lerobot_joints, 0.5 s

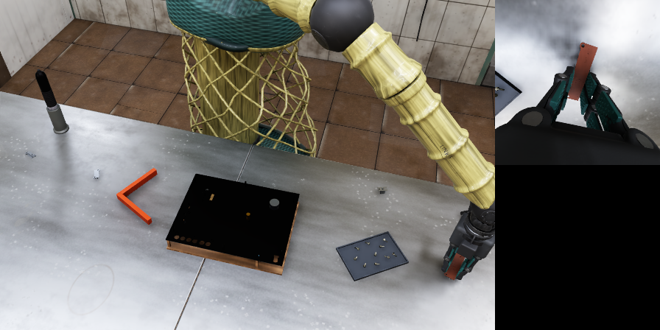R joints 104 23 24 65 -41 -49 -81, 917 -349 781, -1 0 -100, 100 8 -1, 22. Torso joints 678. Base. Camera 935 -1127 1762, -45 52 -73, 76 65 0
{"j1.pos": 104.2, "j2.pos": 23.1, "j3.pos": 24.4, "j4.pos": 64.7, "j5.pos": -41.1, "j6.pos": -48.7, "j7.pos": -80.9, "grip.pos": 20, "t1.pos": 677.8, "forward.pos": 0.0, "left.pos": 0.0, "turn_left.pos": 0.0}

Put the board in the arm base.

{"j1.pos": 105.8, "j2.pos": 23.3, "j3.pos": 24.2, "j4.pos": 65.7, "j5.pos": -41.0, "j6.pos": -49.4, "j7.pos": -80.7, "grip.pos": 0, "t1.pos": 677.8, "forward.pos": 0.0, "left.pos": 0.0, "turn_left.pos": 0.0}
